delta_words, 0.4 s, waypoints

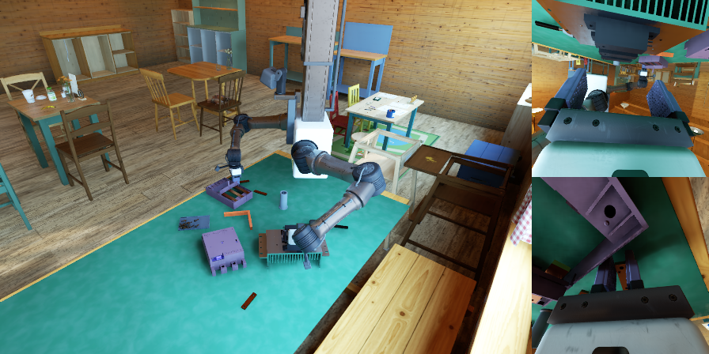R -172 1001 1570, 0 100 1, -30 -1 95, 18. L 128 834 922, -5 62 78, -100 -4 -4, 94. Base. Camera 1024, 0 53 85, 100 0 0

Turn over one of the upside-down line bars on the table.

R left 1 up 61 near 1 tipaway 0 close 17 L right 0 B500500500
